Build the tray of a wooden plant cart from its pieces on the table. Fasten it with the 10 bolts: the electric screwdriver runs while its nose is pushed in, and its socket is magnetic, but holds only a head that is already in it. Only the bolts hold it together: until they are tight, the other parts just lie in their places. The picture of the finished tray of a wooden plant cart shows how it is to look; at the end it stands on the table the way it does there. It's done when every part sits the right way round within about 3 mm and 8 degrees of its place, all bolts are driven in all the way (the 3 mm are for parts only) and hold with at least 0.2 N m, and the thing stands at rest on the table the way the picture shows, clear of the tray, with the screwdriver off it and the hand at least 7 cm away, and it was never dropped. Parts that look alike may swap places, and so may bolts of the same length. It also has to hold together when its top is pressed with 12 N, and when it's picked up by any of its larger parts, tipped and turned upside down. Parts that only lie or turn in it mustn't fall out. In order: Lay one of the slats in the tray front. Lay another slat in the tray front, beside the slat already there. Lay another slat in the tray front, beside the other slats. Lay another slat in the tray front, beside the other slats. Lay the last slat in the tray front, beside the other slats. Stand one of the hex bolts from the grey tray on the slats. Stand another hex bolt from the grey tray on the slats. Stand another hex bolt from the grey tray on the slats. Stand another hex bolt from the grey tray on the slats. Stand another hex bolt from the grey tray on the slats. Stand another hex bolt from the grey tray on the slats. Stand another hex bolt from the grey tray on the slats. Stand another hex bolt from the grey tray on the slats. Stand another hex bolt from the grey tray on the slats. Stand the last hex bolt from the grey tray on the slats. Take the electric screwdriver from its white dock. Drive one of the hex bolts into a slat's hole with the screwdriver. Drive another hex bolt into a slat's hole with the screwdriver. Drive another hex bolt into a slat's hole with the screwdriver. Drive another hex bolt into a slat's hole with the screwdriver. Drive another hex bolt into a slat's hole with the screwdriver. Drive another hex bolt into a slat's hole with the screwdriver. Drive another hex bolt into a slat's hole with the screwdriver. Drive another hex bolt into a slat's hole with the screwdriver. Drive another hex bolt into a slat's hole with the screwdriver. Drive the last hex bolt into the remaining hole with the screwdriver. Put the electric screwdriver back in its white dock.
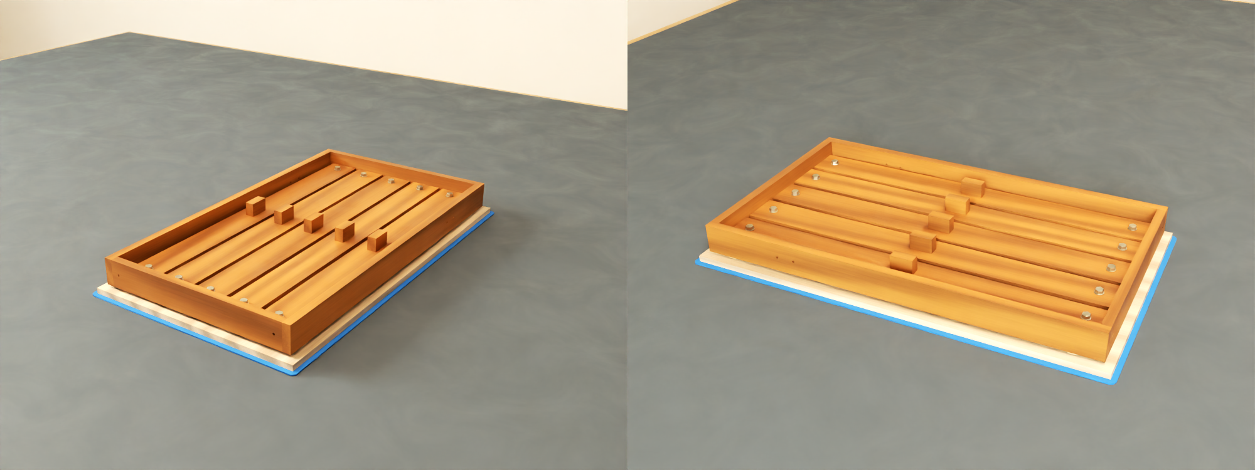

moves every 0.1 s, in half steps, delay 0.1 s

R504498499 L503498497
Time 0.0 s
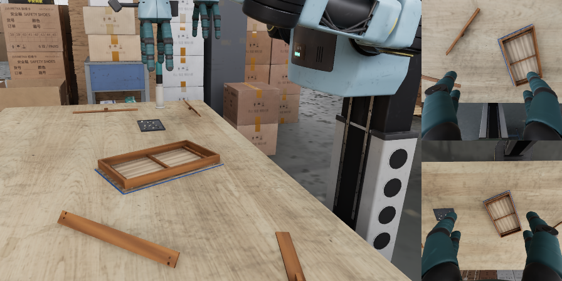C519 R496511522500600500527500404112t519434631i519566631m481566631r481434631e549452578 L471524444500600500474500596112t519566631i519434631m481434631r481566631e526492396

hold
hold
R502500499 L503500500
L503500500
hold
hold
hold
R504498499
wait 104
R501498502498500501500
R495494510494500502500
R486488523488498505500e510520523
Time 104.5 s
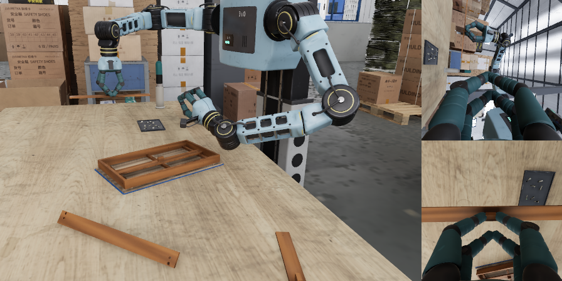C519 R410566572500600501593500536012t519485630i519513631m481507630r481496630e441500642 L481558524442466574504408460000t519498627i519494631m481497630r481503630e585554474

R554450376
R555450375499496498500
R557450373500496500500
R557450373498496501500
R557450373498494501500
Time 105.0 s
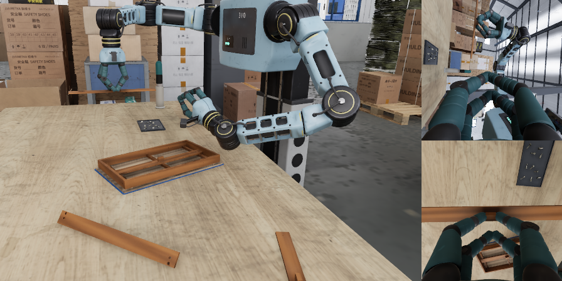C519 R419557547500600501592499539012t519485630i519513631m481507630r481496630e437496622 L481558524442466574504408460000t519498627i519494631m481497630r481503630e586554473

R557452373
R555454378
R556458382497496500500
R556466387e536482389
R558474393
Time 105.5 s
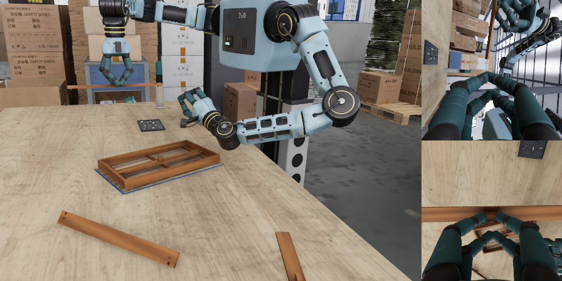C519 R429547522500600501591500541012t519485630i519513631m481507630r481496630e438492599 L482558524442466574504408460000t519498627i519494631m481497630r481503630e586554473

R556484403
R551492416
R540496433
R529500454t500513495
R516500473
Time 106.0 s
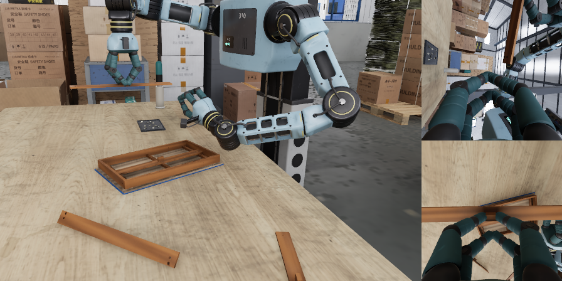C519 R439544503500600501591499542012t519485630i519513631m481507630r481496630e446490580 L482558524442466574504408460000t519498627i519494631m481497630r481503630e586554473

hold
hold
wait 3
R501498504
hold
hold
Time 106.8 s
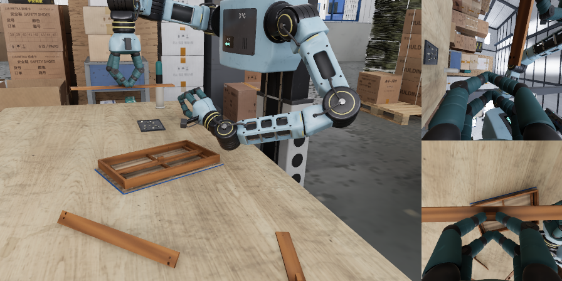C519 R441544499500600500591500542012t519485630i519513631m481507630r481496630e448491577 L482558524442466574504408460000t519498627i519494631m481497630r481503630e586554473

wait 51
Ri500477488
R500498506
R493500514
R485500529
R470500553
R455502579
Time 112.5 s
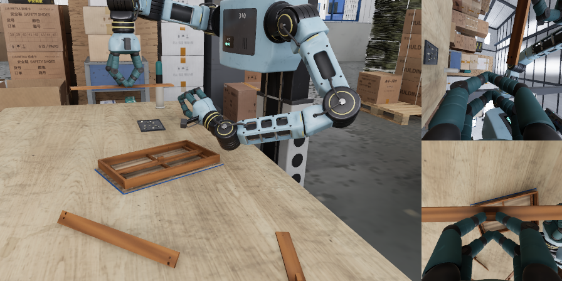C519 R440545502500600500591500542012t519485630i519513631m481507630r481496630e447491578 L482558524442466574504408460000t519498627i519494631m481497630r481503630e586554473

R447504600502500499500
R448514614
R462530618
R479550619
R499570623
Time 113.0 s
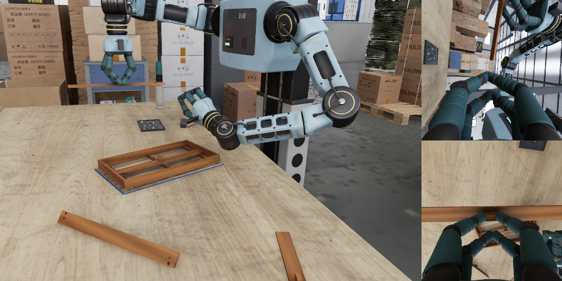C519 R431547521500600500591500542012t519485630i519513631m481507630r481496630e439491596 L482558524442466574504408461000t519498627i519494631m481497630r481503630e586554473

R513586624
R522594622502502499500
R526594618
R528594614
R528590608
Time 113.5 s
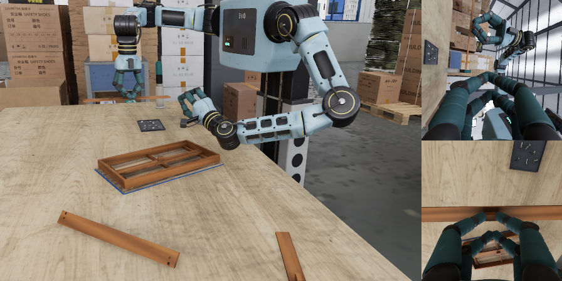C519 R433564544500600500591500541012t519485630i519513631m481507630r481496630e436497619 L482558524442466574504408461000t519498627i519494631m481497630r481503630e586554473

R526584600e514526583
R523572587
R517554568500502500500
R512536548
R508520527
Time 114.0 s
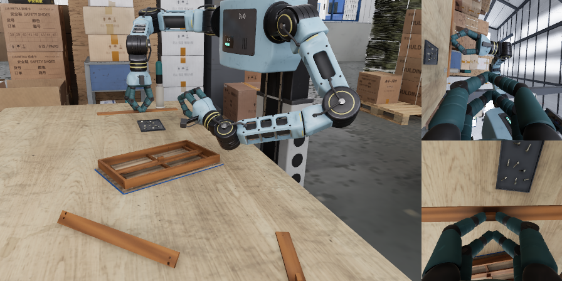C519 R438579561500600500591500541012t519485630i519512631m481507630r481496630e439503635 L482558524442466574504408461000t519498627i519494631m481497630r481503630e586555473

hold
R504502505
hold
hold
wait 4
B501506503
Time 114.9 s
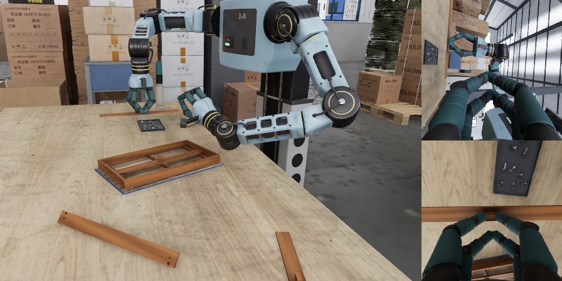C519 R438581563500600500591500541012t519485630i519512631m481507630r481496630e440503638 L482558524442466574504408460000t519498627i519494631m481497630r481503630e586555473

B503517510
B505530518
B507542524
B508553530
B509560534
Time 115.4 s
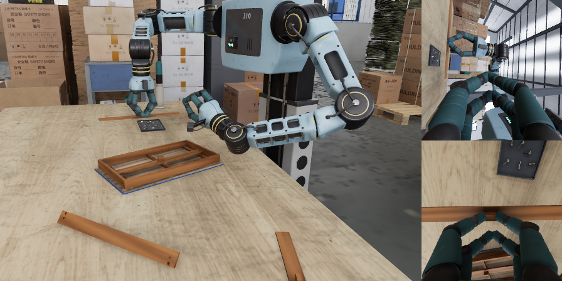C519 R442581548500600500590500545012t519485630i519512631m481507630r481496630e441503622 L487558511439466571505408461000t519498627i519494631m481497630r481503630e594555464

B509564537
B509565537
B509563536
B509559534
B508552530
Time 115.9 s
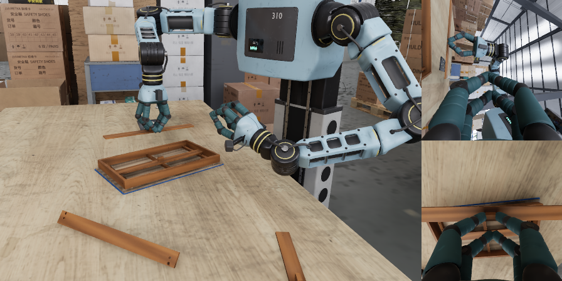C519 R460581504500600500583500556012t519485630i519512631m481507630r481496630e448503578 L509558473430466563510408462000t519498627i519494631m481497630r481503630e620555441

B507542524
B505529517
B503516509
hold
hold
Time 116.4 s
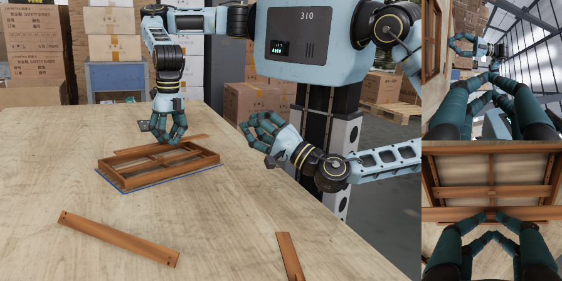C519 R473580478500600500578500562012t519485630i519512631m481507630r481496630e455503552 L524558451426466557513408462000t519498627i519494631m481497630r481503630e637555428

hold
hold
hold
hold
hold
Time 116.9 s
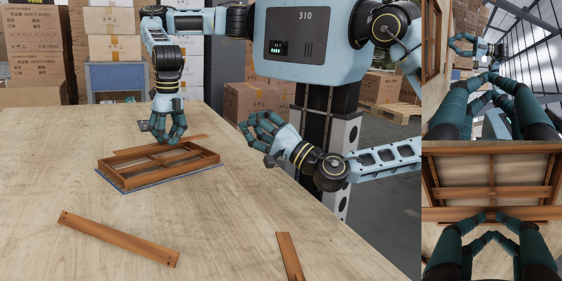C519 R472581479500600500578500562012t519485630i519512631m481507630r481496630e455503551 L524558452426466557513408463000t519498627i519494631m481497630r481503630e637555428

hold
hold
hold
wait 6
R503504500
R503512500
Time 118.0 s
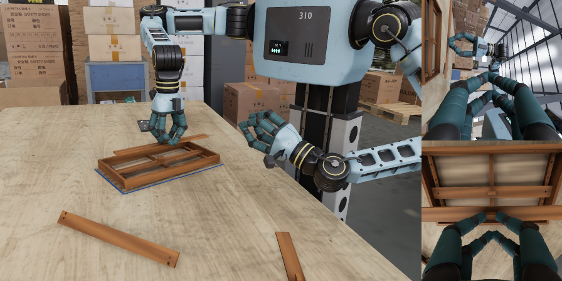C519 R472581479500600500578500562012t519485630i519512631m481507630r481496630e455503551 L524558452426466557513408463000t519498627i519494631m481497630r481503630e637555428

R504522499
R504532499500498500500
R503534500
R503528500
R501518502
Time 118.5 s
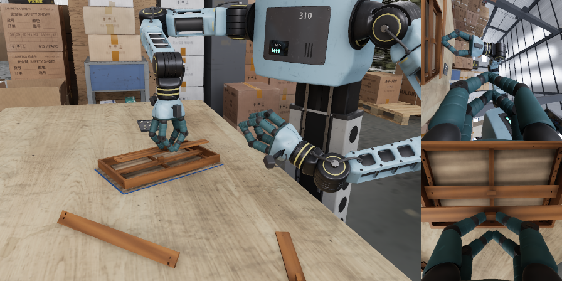C519 R473586479500600500578500563012t519485630i519512631m481507630r481496630e455505550 L524558452425466557513408463000t519498627i519494631m481497630r481503630e637555428

hold
hold
hold
R501500502
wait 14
R501500502502500499500
R504508505505500493500
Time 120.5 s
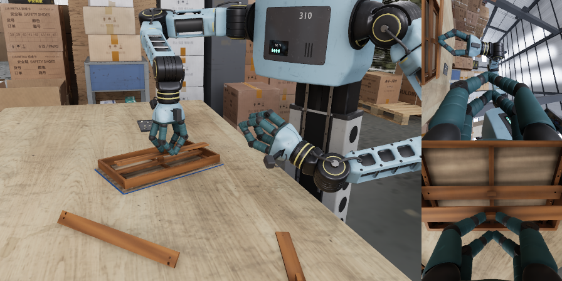C519 R473587479500600500578500563012t519485630i519512631m481507630r481496630e455506549 L524558452426466557513408463000t519498627i519494631m481497630r481503630e637555428

R504516507511500488500
R502524506512500487500
R500524503511500488500
R497520500
R496516498
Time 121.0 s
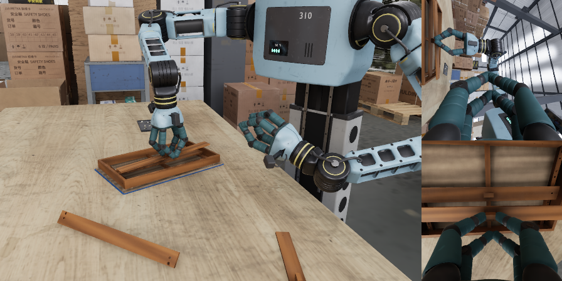C519 R473591480507600506578491563012t519485630i519512631m481507630r481496630e455508547 L524558452425466557513408463000t519498627i519494631m481497630r481503630e637555428

R499514498498500501500
R502512499495500507500
R503514500494500508500
R504514502492500509500
R503512503492500509500
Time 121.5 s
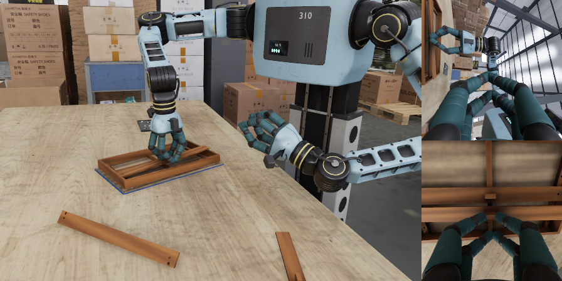C519 R473594479506600505578492562012t519485630i519512631m481507630r481496630e455509546 L524558452426466557513408463000t519498627i519494631m481497630r481503630e637555428

R503510503
R503508503495500504500
R501508502
R500508503
R500506503
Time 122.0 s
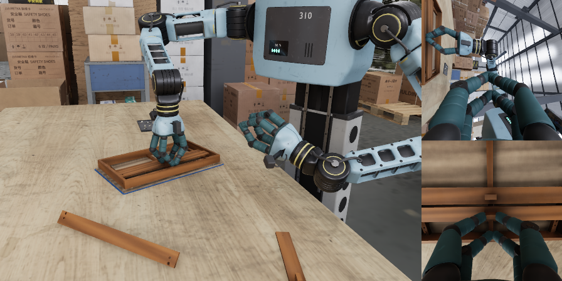C519 R473596479502600502578497563012t519485630i519512631m481507630r481496630e455510547 L524558452426466557513408463000t519498627i519494631m481497630r481503630e637555428

hold
Rt500510497i500483492m500486493r500514492
Rt500503499i500494498m500495498r500505498
Rt500499500i500501500m500501500r500499500
Rt500497500i500503500m500503500r500497500
Rt500495500i500505500m500505500r500495500
